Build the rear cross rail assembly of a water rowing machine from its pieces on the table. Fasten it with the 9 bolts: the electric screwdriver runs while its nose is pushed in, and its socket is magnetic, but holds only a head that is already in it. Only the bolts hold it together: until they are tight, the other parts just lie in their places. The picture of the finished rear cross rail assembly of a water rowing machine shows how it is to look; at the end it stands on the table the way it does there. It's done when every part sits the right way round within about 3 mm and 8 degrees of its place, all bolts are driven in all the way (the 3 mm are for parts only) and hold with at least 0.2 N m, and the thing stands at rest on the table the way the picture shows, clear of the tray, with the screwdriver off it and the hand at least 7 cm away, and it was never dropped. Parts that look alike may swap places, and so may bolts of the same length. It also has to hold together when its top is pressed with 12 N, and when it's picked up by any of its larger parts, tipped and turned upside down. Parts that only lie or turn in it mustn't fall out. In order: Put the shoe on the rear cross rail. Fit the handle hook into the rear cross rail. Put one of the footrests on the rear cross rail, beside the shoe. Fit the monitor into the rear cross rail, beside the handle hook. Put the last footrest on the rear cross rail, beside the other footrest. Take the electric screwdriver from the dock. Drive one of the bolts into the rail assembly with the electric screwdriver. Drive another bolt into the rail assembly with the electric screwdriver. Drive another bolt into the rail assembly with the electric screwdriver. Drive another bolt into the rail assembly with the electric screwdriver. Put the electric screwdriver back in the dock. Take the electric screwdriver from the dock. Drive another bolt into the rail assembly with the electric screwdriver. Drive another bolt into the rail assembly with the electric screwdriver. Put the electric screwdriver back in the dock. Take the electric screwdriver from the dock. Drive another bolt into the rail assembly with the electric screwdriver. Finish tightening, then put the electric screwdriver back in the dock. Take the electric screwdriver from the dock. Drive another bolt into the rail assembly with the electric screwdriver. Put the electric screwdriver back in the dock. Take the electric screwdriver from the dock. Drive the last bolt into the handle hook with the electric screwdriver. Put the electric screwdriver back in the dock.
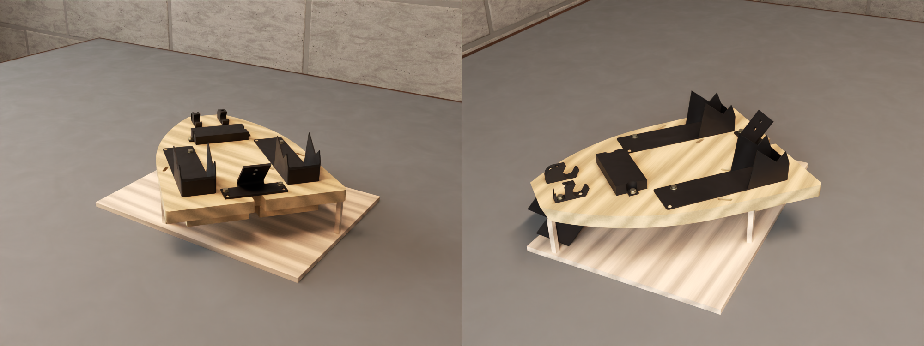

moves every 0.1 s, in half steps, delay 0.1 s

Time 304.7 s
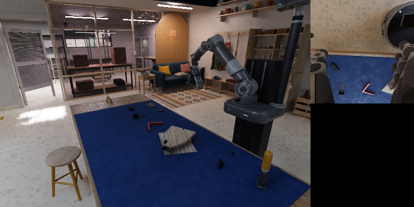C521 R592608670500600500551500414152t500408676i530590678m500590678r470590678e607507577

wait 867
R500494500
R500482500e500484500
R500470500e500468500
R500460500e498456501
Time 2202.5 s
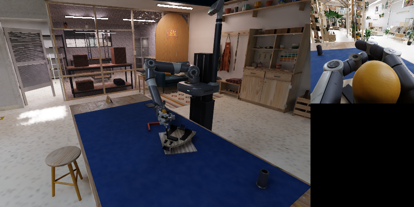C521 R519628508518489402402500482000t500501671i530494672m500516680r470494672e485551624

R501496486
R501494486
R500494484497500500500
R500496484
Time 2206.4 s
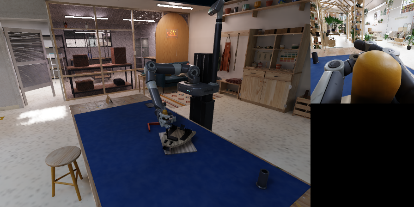C521 R520625495518483403402500482000t500502672i530491672m500516681r470492672e486556616

hold
hold
hold
hold
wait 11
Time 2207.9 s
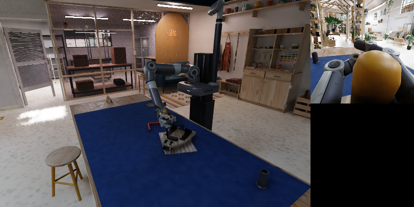C521 R520625495518483403402500482000t500502672i530491672m500516681r470492672e486556616

hold
hold
hold
hold
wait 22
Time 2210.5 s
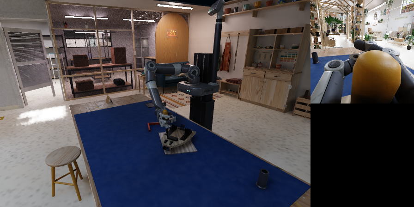C521 R520625495518483403402500482000t500502672i530491672m500516681r470492672e486556616

hold
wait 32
Rt500516491i500495497r500494496
Rt500513492i500464462m500439451r500463461
Rt500510492i500458400m500432389r500457400
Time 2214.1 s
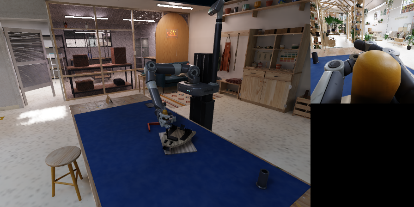C521 R520625495518483403402500482000t500502672i530489670m500516681r470489670e486556616

Rt500506494i500493372m500464350r500496367
Rt500505494i500528394m500481345r500532392
Rt500511493i500537445r500540443
Rt500513495i500531465r500533461
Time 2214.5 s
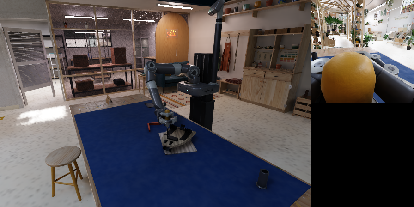C521 R519624495518482403402500482000t500488672i530458563m500503676r470458563e486556616

Rt500518494i500535463r500538460
Rt500520494i500539462m500490351r500542459
Rt500522493i500543462r500547458
Rt500524492i500547462r500551458
Rt500526491i500550462r500552460
Rt500528489
Rt500530488
Rt500531487
Rt500531487
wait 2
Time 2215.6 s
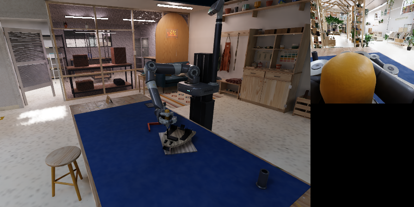C521 R520625495518483403402499482000t500488673i530458562m500503675r470459563e486555616

Rt500529487
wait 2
Rt500528487
Rt500528488
hold
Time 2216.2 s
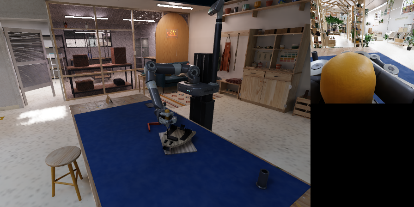C521 R520625495518483403402499482000t500489673i530458562m500504675r470459563e486555616

hold
Rt500527489
hold
hold
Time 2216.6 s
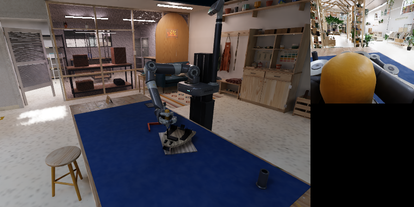C521 R520625495518483403402499482000t500488673i530458562m500504675r470459563e486555616

hold
Rt500527490
Rt500526490
hold
Rt500526490
hold
Rt500526491
Rt500526490
hold
Rt500526491
hold
Rt500526490
Rt500526490
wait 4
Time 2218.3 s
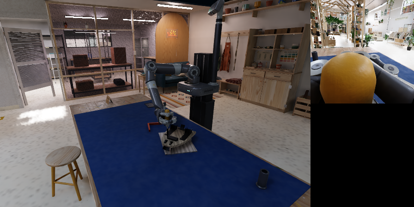C521 R520625495518483403402499482000t500488673i530458562m500503675r470459563e486555616

hold
hold
Rt500526489
hold
Rt500527489
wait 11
Rt500527488
hold
hold
Rt500527489
hold
hold
hold
hold
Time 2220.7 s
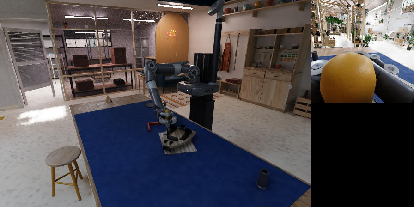C521 R520625495518483403402499482000t500489673i530458562m500504675r470459563e486555616

hold
hold
hold
hold
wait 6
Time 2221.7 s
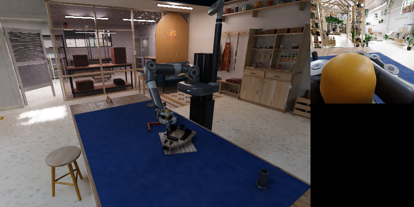C521 R520625495518483403402499482000t500489673i530458562m500504675r470459563e486555616

hold
Rt500526489
hold
hold
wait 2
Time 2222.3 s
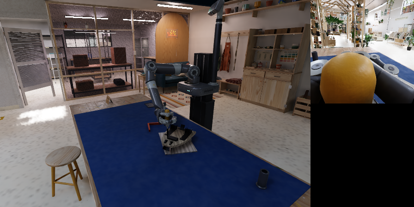C521 R520625495518483403402499482000t500489673i530458562m500504675r470459563e486555616

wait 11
Rt500526490
hold
hold
hold
hold
hold
hold
Rt500526489
hold
hold
hold
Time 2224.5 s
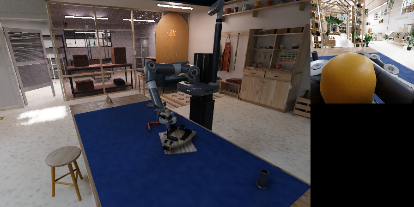C521 R520625495518483403402499482000t500488673i530458562m500504675r470459563e486555616

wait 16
Rt500527489
hold
hold
R500502497502500499500
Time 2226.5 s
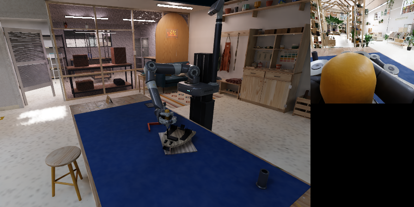C521 R520625495518483403402499482000t500489673i530458562m500504675r470459563e486555616

R499502493504500499500
R500504490507502499500
R500504487508502501500
R500506487510500500500
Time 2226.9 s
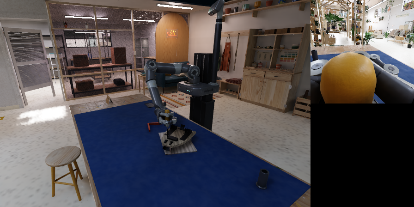C521 R520625493518488402402500482000t500489673i530458562m500504675r470459563e487552614

R500506487510500500500
R501506489510500500500
R501506489510502500500
R501506489510502500500
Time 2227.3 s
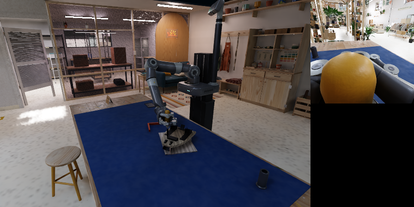C521 R520627490518495402402501482000t500489673i530458562m500504675r470459563e489548611

R500504490508500501500
R501504492507500499500
R501502494504502499500
R500500497503500500500
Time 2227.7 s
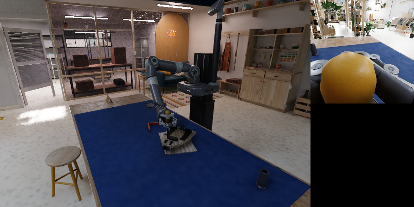C521 R520628488518500402402502482000t500489673i530458562m500504675r470459563e490545608

hold
hold
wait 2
Rt500527488
hold
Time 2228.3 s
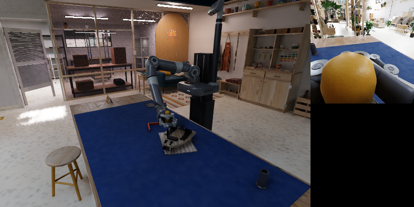C521 R520628488518500402402502482000t500489673i530458562m500504675r470459563e490544608

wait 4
R500500500
R502502499
R502504499
hold
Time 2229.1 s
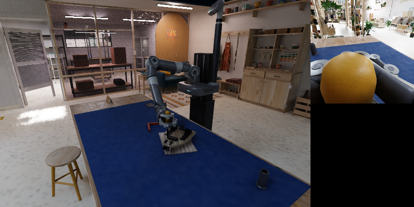C521 R520628488518501402402502482000t500489673i530458562m500504675r470459563e491544608

R500504500t500527489
hold
hold
R502504499
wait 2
Rt500526489
hold
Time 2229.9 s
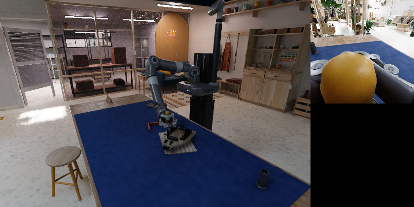C521 R520629488518502402402502482000t500489673i530458562m500504675r470459563e491544608

hold
hold
hold
Re509496480
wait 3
